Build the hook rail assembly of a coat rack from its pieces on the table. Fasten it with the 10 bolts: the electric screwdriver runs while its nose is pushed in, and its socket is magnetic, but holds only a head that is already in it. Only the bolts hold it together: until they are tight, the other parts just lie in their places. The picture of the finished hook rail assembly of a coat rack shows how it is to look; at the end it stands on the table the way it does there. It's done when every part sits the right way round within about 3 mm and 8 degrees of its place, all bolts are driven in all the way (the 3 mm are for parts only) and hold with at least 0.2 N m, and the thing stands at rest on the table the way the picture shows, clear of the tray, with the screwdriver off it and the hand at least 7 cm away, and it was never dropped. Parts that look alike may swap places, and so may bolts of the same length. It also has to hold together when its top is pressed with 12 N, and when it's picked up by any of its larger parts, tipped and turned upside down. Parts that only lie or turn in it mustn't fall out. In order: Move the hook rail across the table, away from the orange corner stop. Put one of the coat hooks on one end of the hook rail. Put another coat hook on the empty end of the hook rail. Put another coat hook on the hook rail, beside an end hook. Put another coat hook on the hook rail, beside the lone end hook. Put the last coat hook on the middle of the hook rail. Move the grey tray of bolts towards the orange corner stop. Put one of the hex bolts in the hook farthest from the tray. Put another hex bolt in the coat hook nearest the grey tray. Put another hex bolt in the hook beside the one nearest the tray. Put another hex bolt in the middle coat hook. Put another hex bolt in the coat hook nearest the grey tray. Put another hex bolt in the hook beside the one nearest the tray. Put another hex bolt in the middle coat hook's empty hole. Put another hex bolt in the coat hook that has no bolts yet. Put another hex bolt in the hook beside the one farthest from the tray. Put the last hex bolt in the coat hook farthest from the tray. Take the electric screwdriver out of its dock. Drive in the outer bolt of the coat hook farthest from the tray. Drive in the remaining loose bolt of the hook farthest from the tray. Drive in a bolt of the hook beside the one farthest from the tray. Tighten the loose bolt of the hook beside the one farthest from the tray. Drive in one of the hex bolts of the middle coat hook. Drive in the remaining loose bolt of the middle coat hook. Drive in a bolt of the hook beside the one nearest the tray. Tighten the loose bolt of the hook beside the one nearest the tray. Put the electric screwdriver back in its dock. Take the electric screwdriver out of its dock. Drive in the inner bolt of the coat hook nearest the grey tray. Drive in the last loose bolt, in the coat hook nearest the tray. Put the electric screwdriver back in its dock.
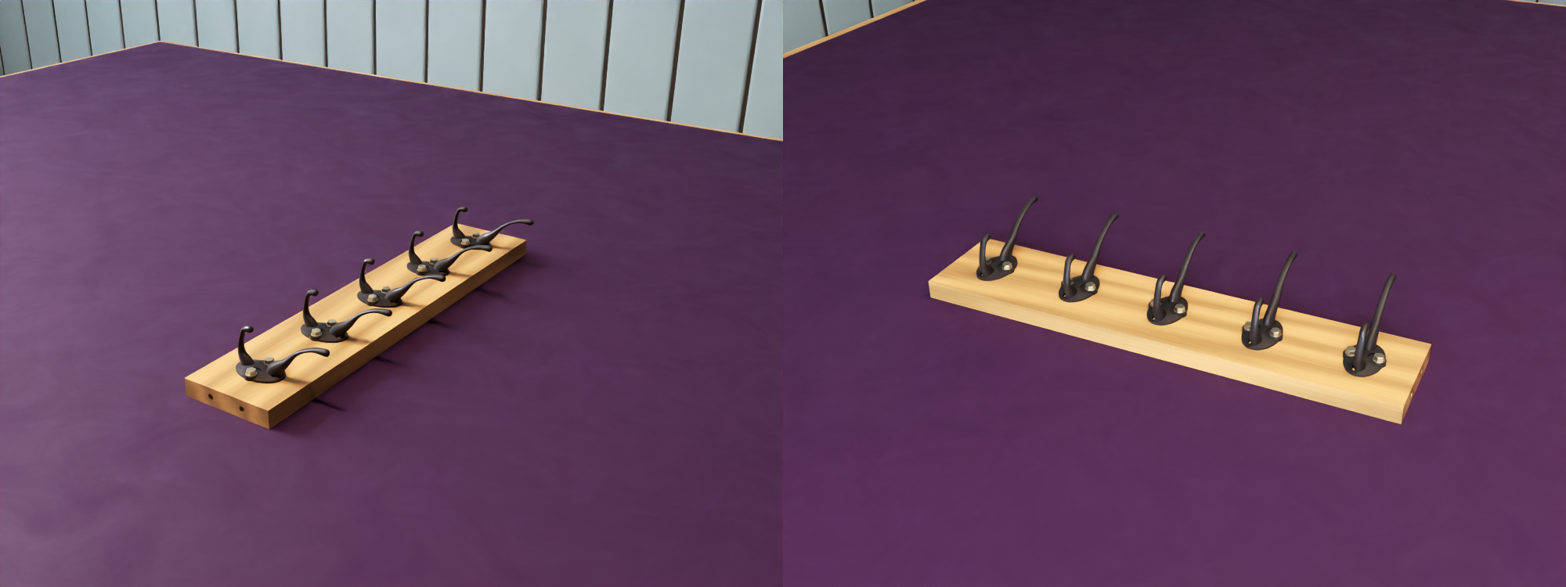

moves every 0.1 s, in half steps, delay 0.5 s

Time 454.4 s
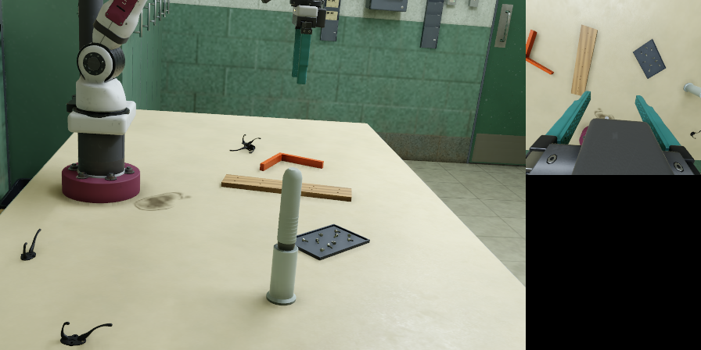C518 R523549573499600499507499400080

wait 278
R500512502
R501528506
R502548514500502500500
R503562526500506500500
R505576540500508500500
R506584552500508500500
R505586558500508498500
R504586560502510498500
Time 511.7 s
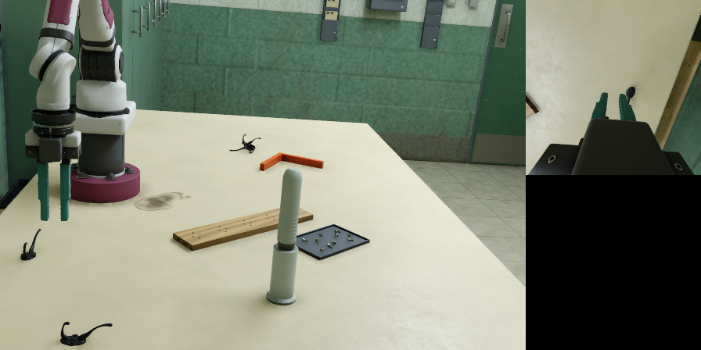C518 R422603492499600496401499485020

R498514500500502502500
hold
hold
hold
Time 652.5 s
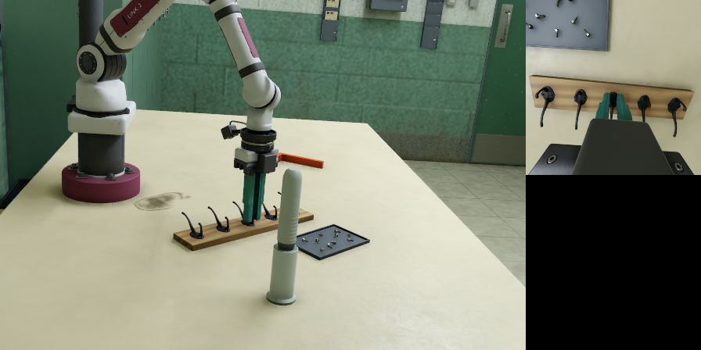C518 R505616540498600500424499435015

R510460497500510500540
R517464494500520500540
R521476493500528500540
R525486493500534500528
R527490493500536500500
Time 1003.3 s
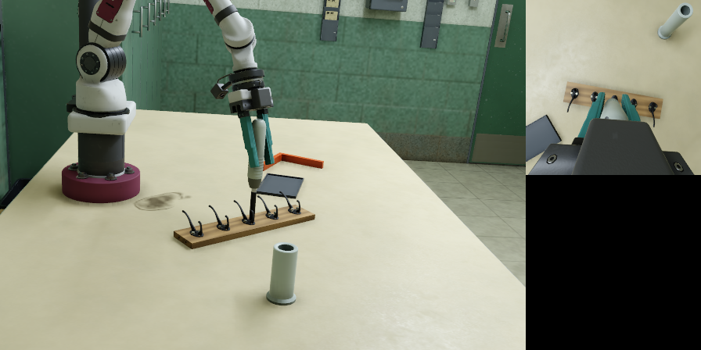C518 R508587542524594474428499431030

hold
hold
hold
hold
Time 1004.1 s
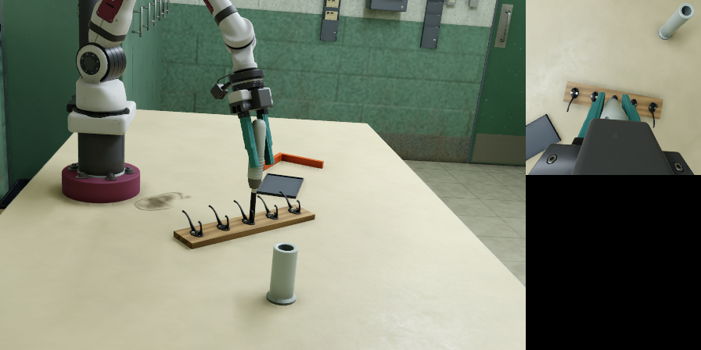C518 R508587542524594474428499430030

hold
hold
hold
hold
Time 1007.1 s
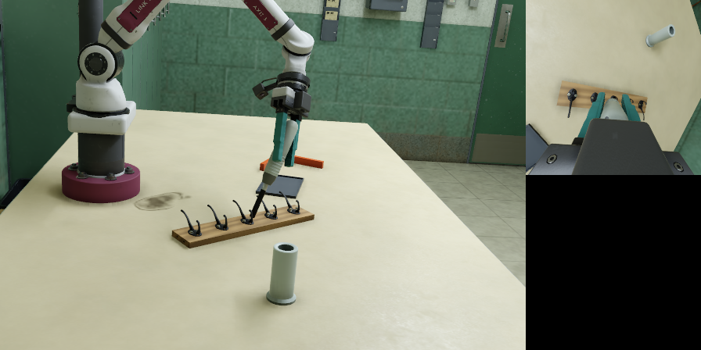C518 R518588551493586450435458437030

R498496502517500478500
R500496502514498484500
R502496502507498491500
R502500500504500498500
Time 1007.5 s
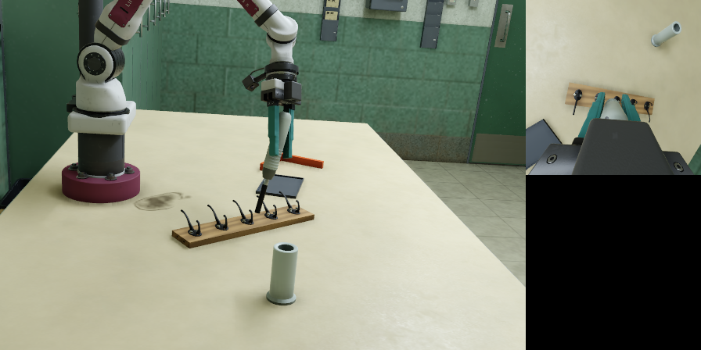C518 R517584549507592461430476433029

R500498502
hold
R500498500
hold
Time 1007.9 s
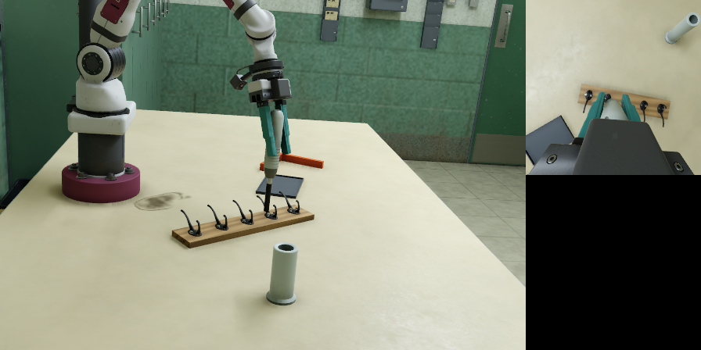C518 R516583550521594472428496431029

hold
hold
hold
hold
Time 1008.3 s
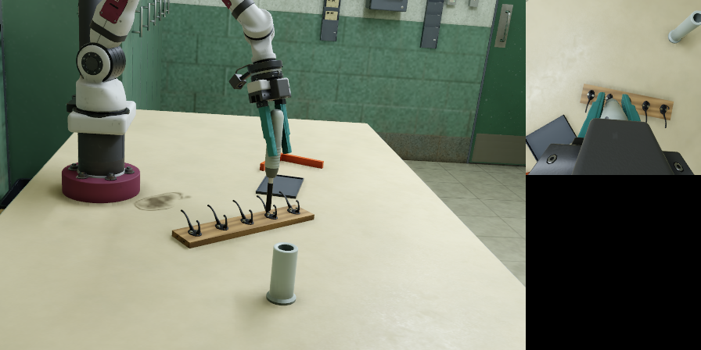C518 R516583550523594475428499431030

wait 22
R500500500
R500502498
R500504498
R500504498
R500504500
R498504500
R498506500
R498508500
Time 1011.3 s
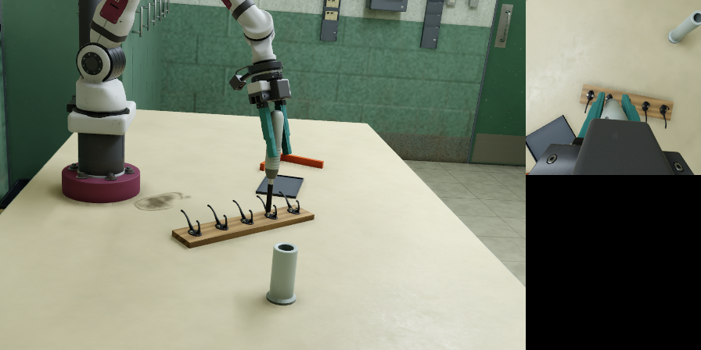C518 R516583549523594475428499431030

R500510502
R500510502
R498510500
R500510500
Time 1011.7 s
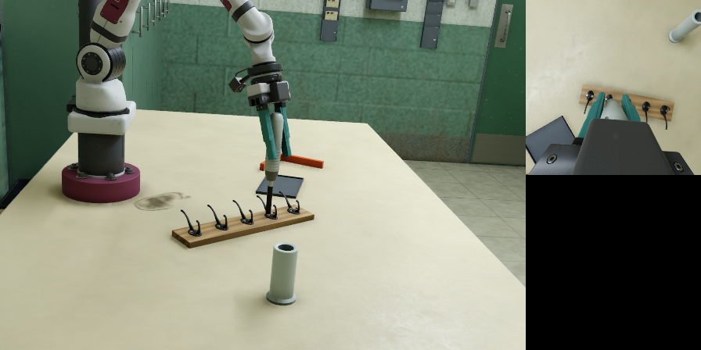C518 R516584549524594475428499431030

R500510500
hold
R498508500
R500510500
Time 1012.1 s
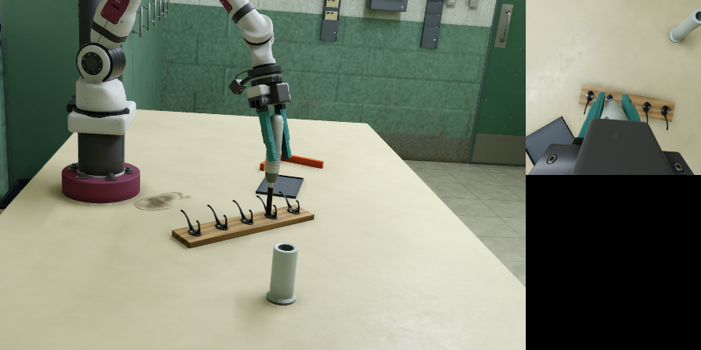C518 R516585549523594474428499431030

hold
hold
hold
hold
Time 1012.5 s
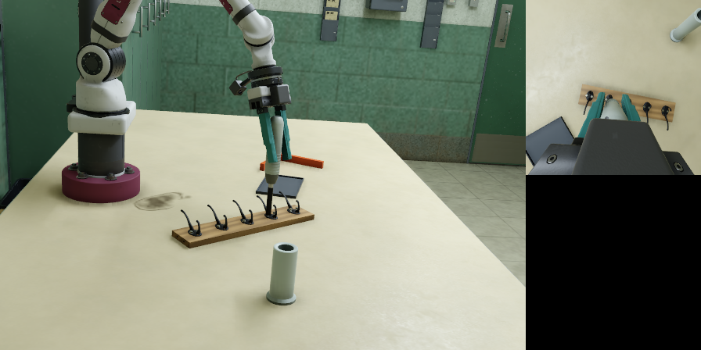C518 R517586549523594474428499431030

hold
R498508500
hold
hold
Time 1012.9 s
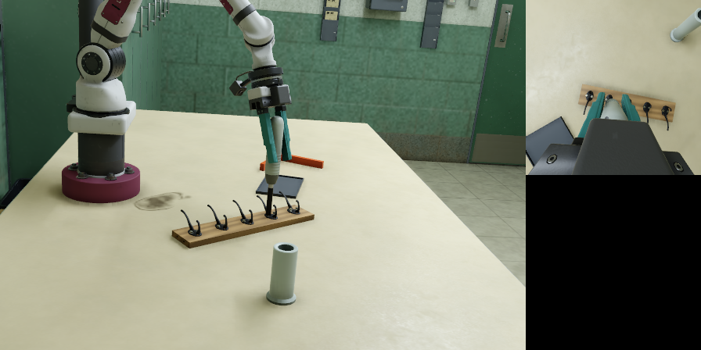C518 R517586549523594474428499431030

hold
hold
hold
hold
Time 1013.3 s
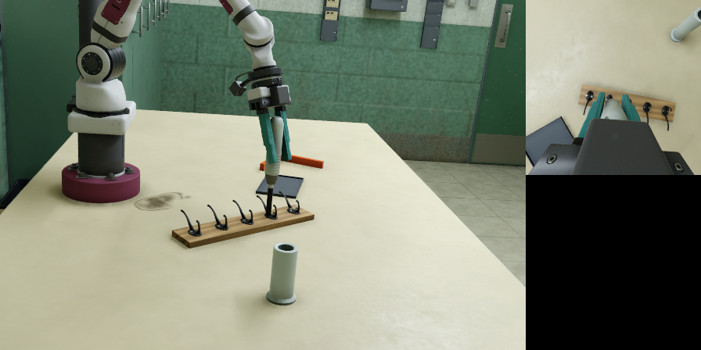C518 R516586549523594474428499431030

hold
hold
hold
hold
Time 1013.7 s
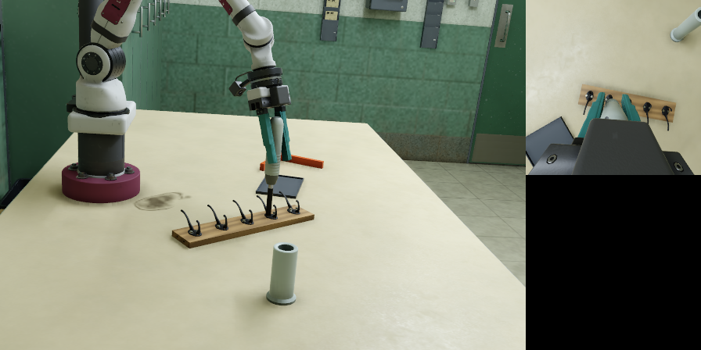C518 R516586549523594474428499431030

hold
hold
hold
hold
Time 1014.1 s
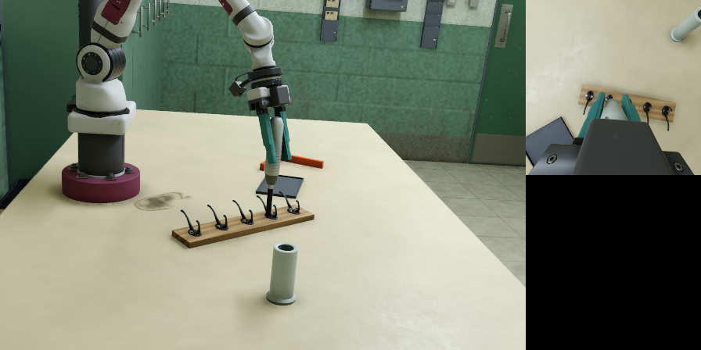C518 R516586549523594474428499431030

hold
hold
R500508500
R500506500
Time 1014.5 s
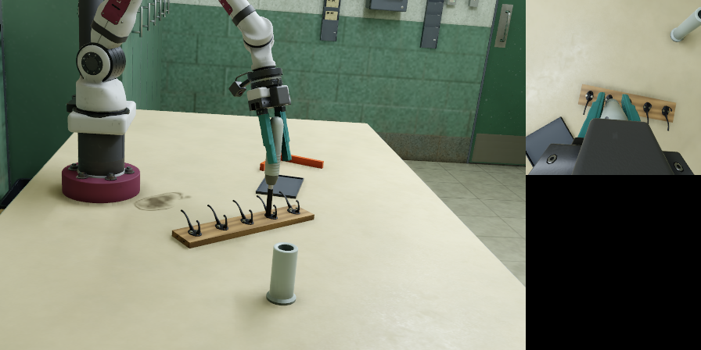C518 R516586549523594474428499431030

hold
hold
hold
hold
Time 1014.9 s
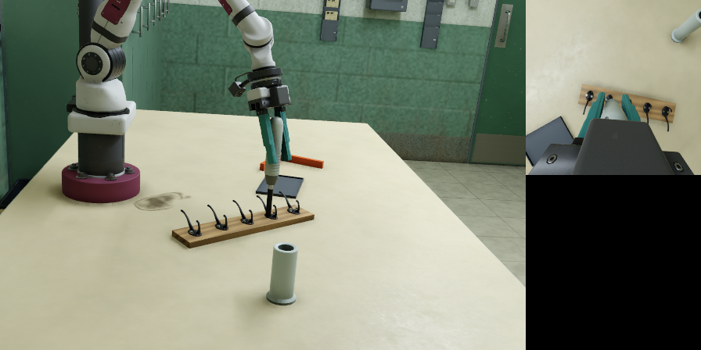C518 R517586549524594475428499430030

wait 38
R496502499502500498500
R494496497503500496500
R489496493507500491500
R483500490512500486500
R478502487516500482500
R478504487518502482500
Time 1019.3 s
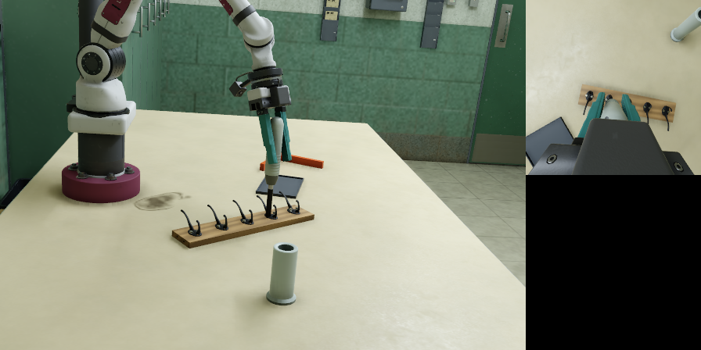C518 R517586549523594474428499431030

R480504486516502482500
R480506486514500484500
R480508484514500486500
R480508482512500486500
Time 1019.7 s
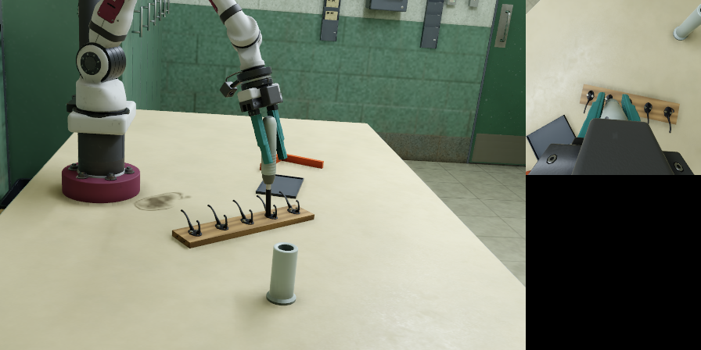C518 R514586548530593479429508430030

R480508484510500487500
R482508488508500487500
R489506491505500489500
R496496497
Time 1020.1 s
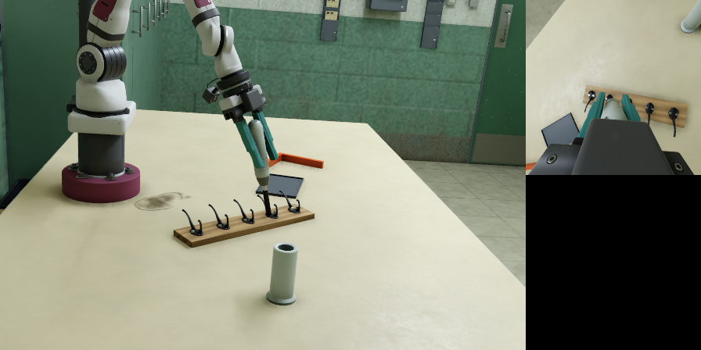C518 R509586545544589491431528433030

R499486504498500502500
R506480515493500511500
R511482521490500515500
R519484522488500518500
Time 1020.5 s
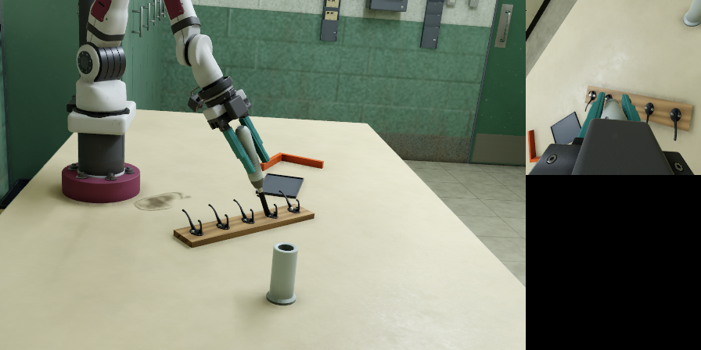C518 R506587542553585498434539436030

R525486521488500516500
R529488525486500518500
R534490528484500520500
R537492524482500520500
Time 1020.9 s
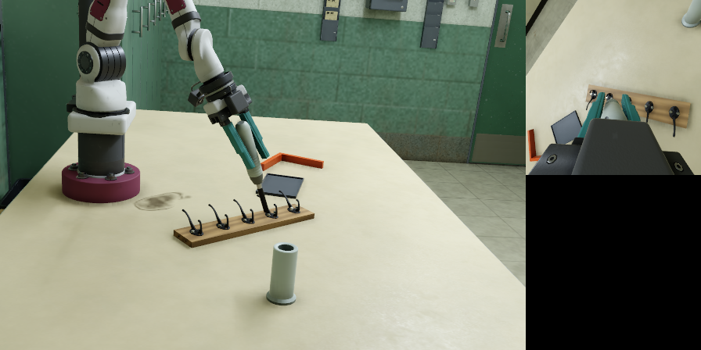C518 R506585543550587496433536435030

R537498520482502520500
R530496514484502516500
R521498507489500511500
R510498503
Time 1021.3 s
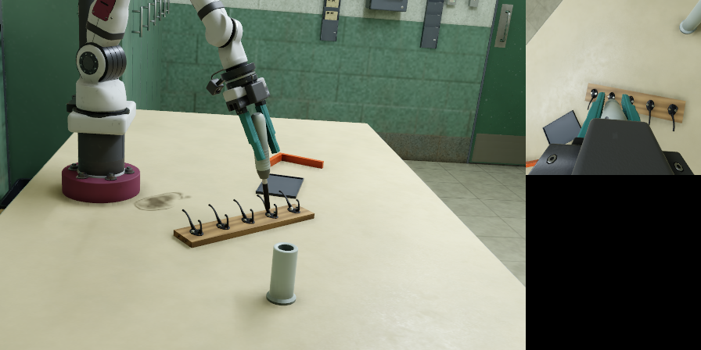C518 R511583548538592487430519431029

hold
hold
hold
R500498500
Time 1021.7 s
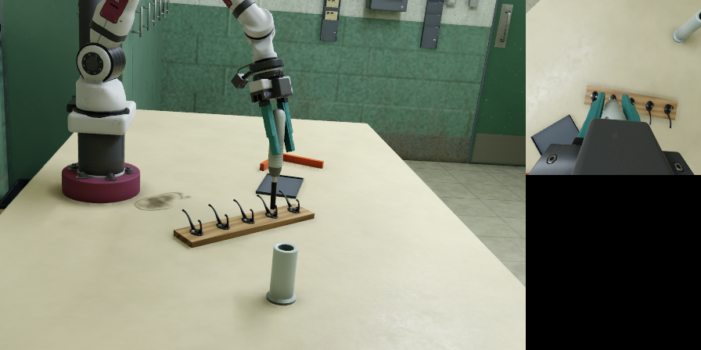C518 R519582552525594475428501431030

hold
hold
hold
hold
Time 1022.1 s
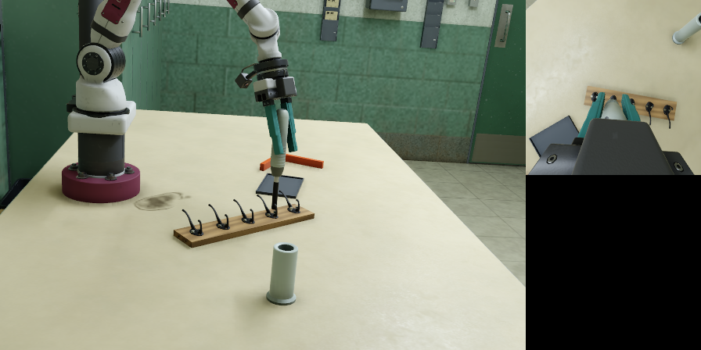C518 R519582552524594475428499431030

hold
hold
hold
hold
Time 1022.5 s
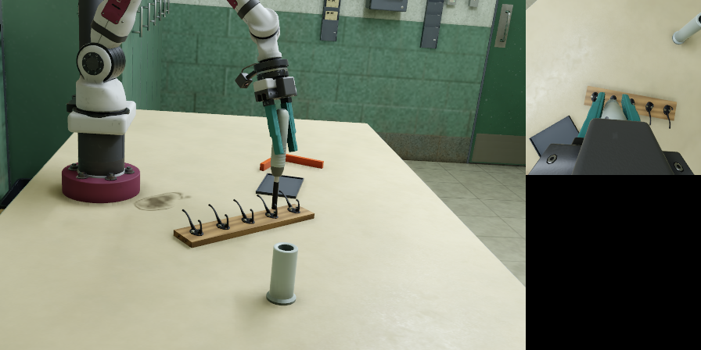C518 R519582552524594475428499431030

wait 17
R500500500
R502502502
R502502504
R502502502
R500504502
R500504502
R500504502
R500506500
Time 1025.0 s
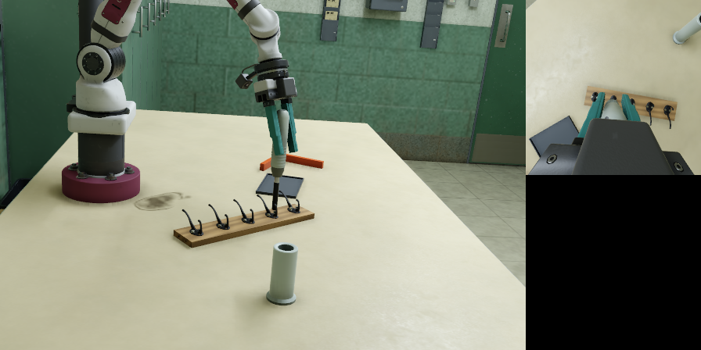C518 R520583553524594475428499431030

R500508500
R500508500
R500508500
R498510500
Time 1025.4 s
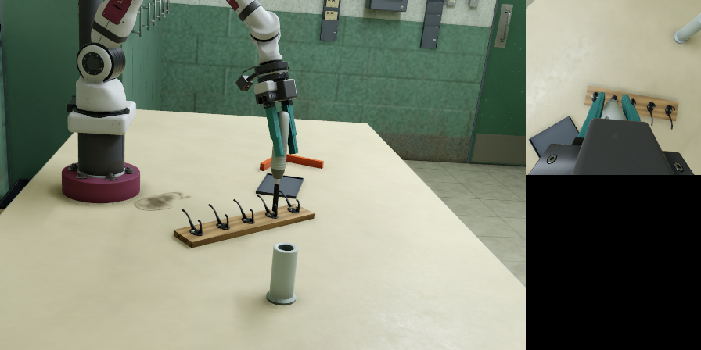C518 R520584553524594474428499431030

R498512500
hold
R498512500
hold
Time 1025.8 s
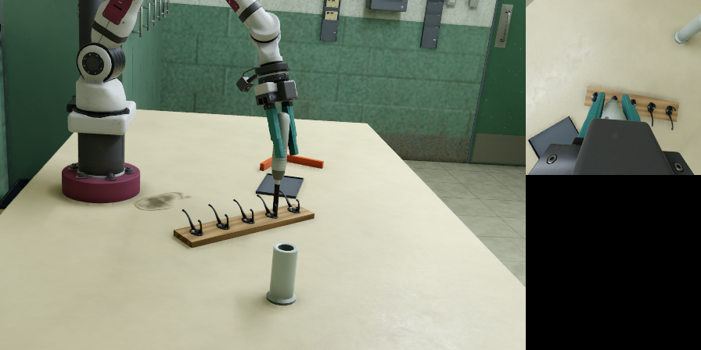C518 R520584553524594474428499431030

R500514500
hold
R498514500
hold
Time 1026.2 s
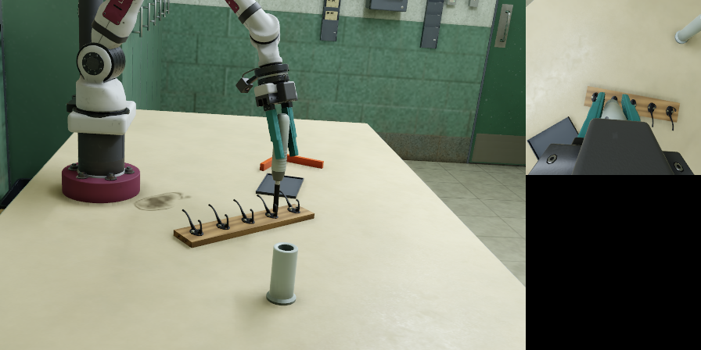C518 R520585553524594474428499431030

hold
hold
hold
hold
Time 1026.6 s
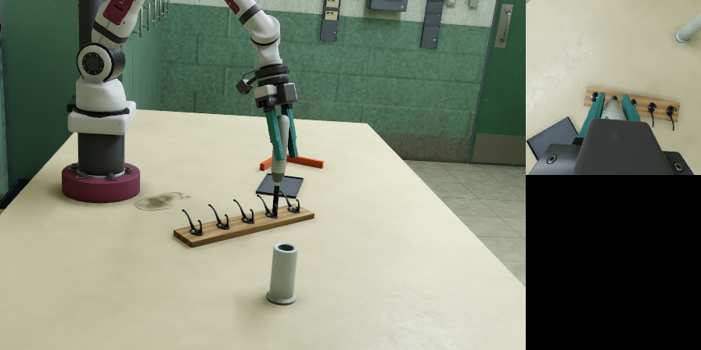C518 R520586553524594474428499431030

hold
hold
hold
hold
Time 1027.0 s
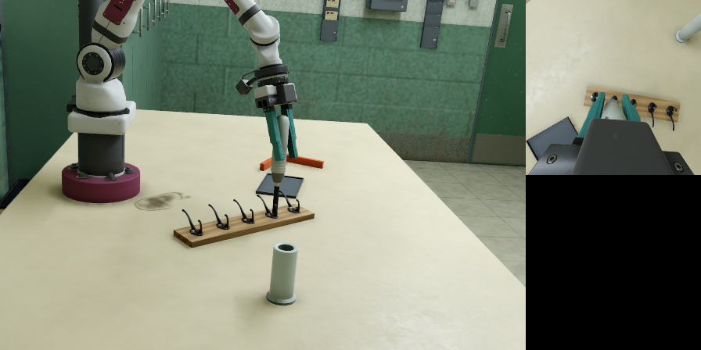C518 R520586553524594474428499431030

hold
hold
hold
hold
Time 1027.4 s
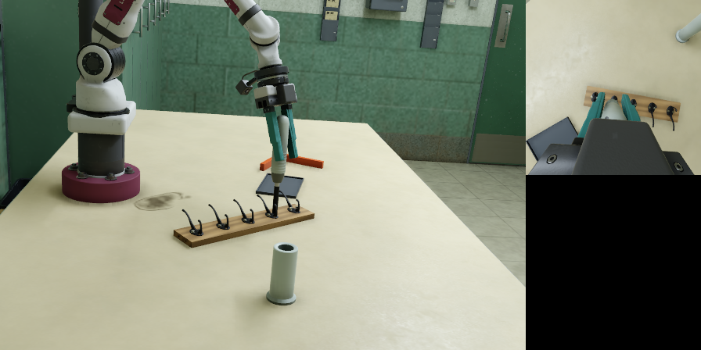C518 R520586553524594474428499431030

hold
hold
hold
hold
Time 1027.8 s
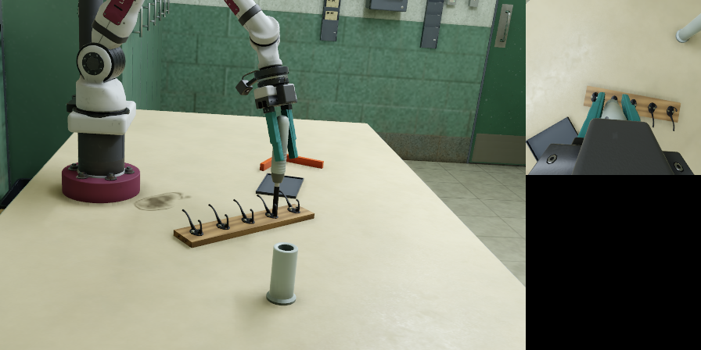C518 R520586553524594474428499431030

hold
hold
hold
hold
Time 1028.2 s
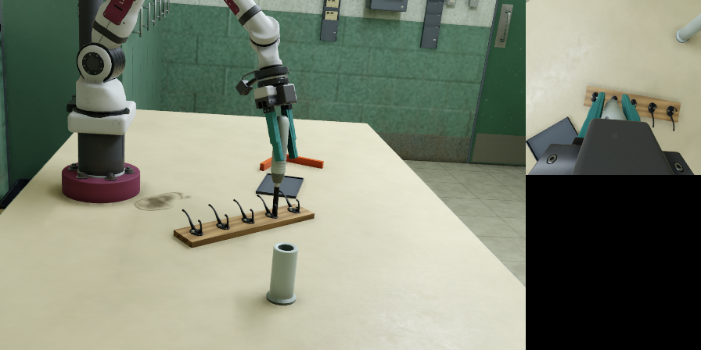C518 R520586553524594474428499431030

hold
hold
hold
hold
